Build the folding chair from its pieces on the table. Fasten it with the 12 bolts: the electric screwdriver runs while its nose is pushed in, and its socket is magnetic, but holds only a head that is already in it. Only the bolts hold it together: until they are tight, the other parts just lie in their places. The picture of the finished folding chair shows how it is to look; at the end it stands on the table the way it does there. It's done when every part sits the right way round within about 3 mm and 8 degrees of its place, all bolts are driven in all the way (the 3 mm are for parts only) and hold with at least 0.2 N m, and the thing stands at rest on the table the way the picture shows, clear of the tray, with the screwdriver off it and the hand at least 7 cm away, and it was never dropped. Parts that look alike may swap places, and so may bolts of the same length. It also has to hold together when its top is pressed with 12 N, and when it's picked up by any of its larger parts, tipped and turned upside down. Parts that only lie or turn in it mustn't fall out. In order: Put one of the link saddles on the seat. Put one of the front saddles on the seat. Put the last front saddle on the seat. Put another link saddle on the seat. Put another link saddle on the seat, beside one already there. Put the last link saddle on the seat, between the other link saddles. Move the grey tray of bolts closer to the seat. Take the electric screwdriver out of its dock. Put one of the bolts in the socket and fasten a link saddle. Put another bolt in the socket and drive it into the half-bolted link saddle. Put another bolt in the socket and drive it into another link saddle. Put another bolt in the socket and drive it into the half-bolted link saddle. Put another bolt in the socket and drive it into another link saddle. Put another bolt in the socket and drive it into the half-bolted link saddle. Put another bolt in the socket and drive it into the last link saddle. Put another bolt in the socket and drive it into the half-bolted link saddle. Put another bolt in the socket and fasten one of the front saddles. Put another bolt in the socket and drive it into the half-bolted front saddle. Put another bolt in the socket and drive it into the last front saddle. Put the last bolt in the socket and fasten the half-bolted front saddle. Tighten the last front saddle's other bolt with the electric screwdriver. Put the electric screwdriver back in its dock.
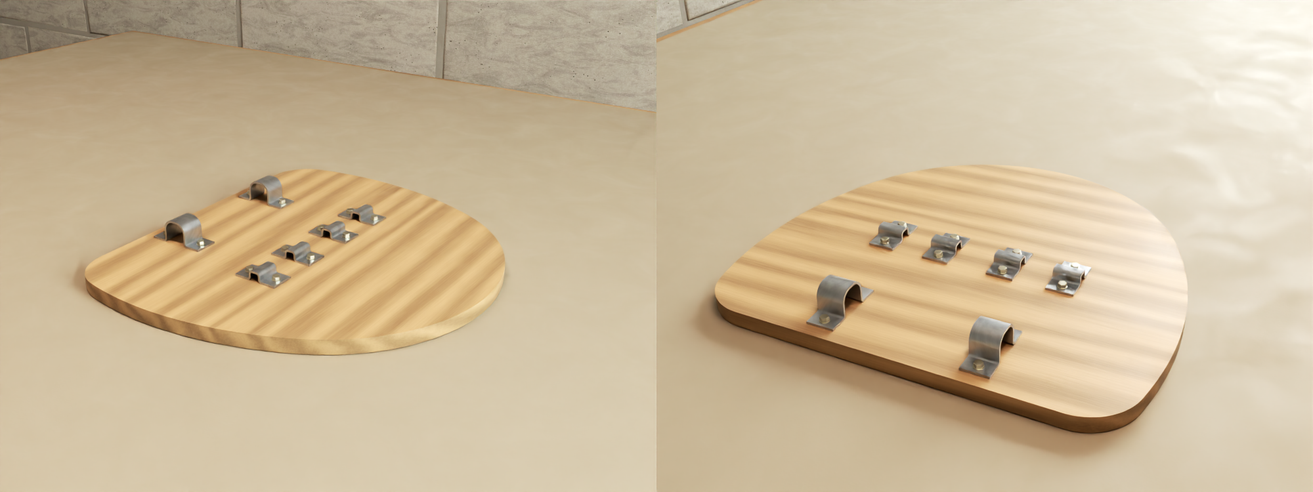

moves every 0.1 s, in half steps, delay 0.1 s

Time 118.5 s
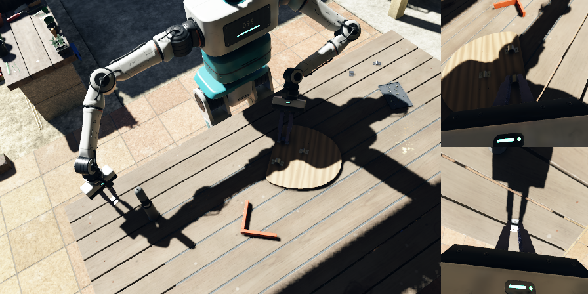C555 R354822417501600500432500426019e373716479 L531817474481576438404500530021e604754560

R502472502 L500500500500500500509
R509448505 L500492502
R524426508 L501470506
R544426509 L506446513502500500500
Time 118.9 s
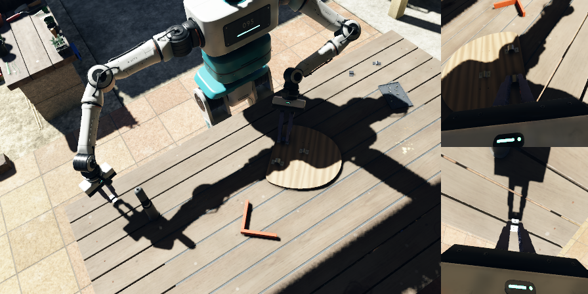C555 R355816418501600500432500426019e370715484 L531816474481576438404500530031e604753560

R569456514502498500500 L516430524504500499500
R592484514 L533434537510500496504e533446515
R601496511502498500500 L553464560517498495500
R603496506500496500500 L572490575523496494506
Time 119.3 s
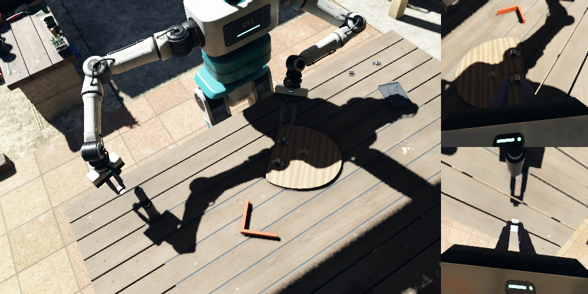C555 R369805420500600500433500426019e367714492 L535803479482579441404500530030e609745562

R603498506 L579500582525496494500e532444565
R601498509500498498500 L580500584525496494508
R604498512 L575502582527496493500
R606496514502498498500 L571502583527496493503
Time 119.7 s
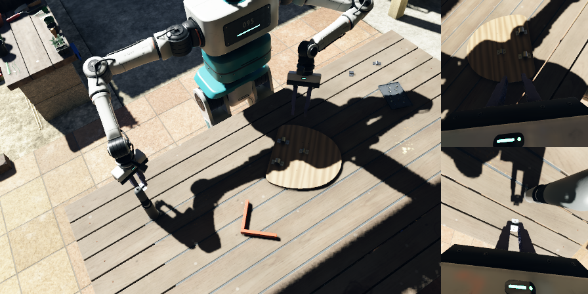C555 R391805422500600500435499424019e368713489 L551801496487588455404500527039e617734576

R604494514 L573502583527496493500
R602492513500496500500 L577502580525496494500
R599492511 L579502580523496494500
R599494511502498498500 L577502578521498494505
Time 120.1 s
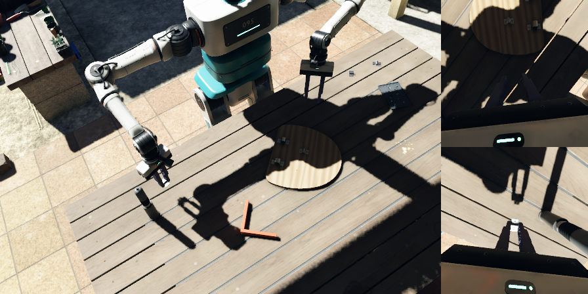C555 R414803424500600500436500423019e371713482 L568802514493596472403500524042e618725592

R599494507502498498500 L574502576517498495500
R601494507500496498500 L574502574515498495503
R603494510500496500500e549502443 L574504576514498498500
R606496514500494500500 L574504576510498498500
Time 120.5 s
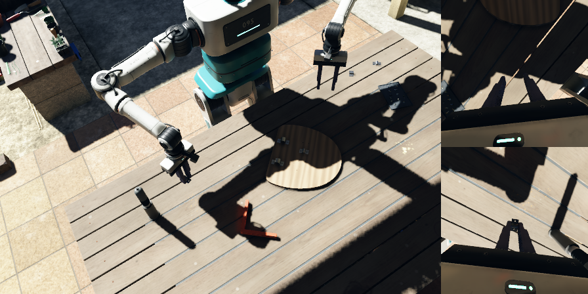C555 R436802426500600500438500422019e379715471 L584802531497599485402500522050e615719609

R604498514500492498500 L574504574508498499500e466476571
R602500515500492498500e566500446 L572502575510498496505
R606500514500492500500 L575502578510498496500e463482555
R608500512500490500500e584498447 L577504580510498498503
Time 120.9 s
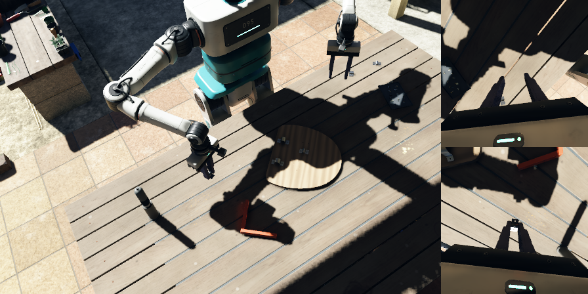C555 R459802429500600500442500419019e392716459 L600803547498600491402500521055e608712624

R604506512500488498500 L575504580508498499500
R603506510500488498500 L570510573508500497500
R602506513500488498500 L553534558508500499500
R604504512500490498500 L535552537
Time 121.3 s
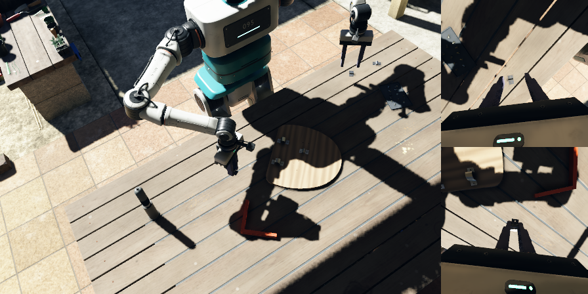C555 R482803432500600501449500414019e411716448 L617804564499600497402500520058e601708634

R606504512500490498500 L515552518
R606504514500488500500 L503540508502500498504
R606502514500488498500 L498520502
R606502512498488498500
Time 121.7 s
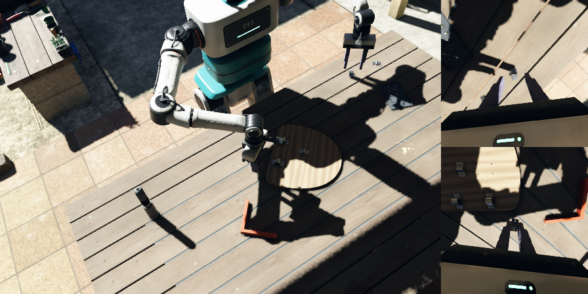C555 R505803434500600501456501410019e433719443 L621814569499600500402499520058e602709632

R603502508498490498500
R603502506500490498500 L500500500500500500497
R603500508500488498500e602502525
R593510510498490498500 Le499502504
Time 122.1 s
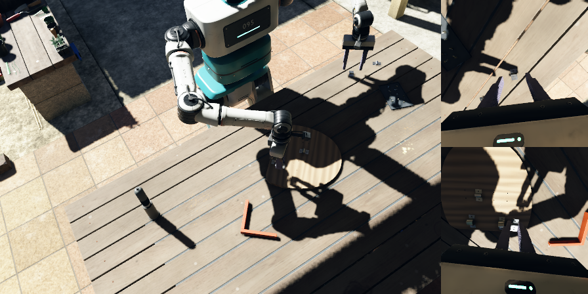C555 R528804436500600501463501407019e455721445 L621815569500600500402500520062e603709631

R573536510498492498500
R546554508498494498500
R522550498
R505540495
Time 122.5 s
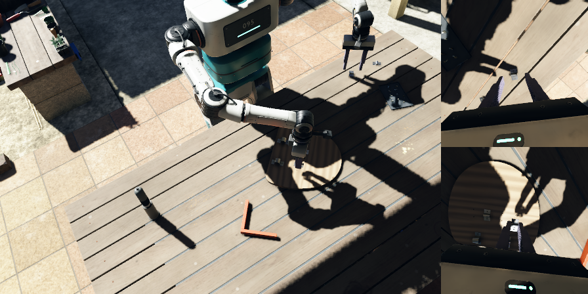C555 R544810439500600501470501405019e472726451 L621815569500600500402500520059e602709631

R499520496
hold
hold
hold
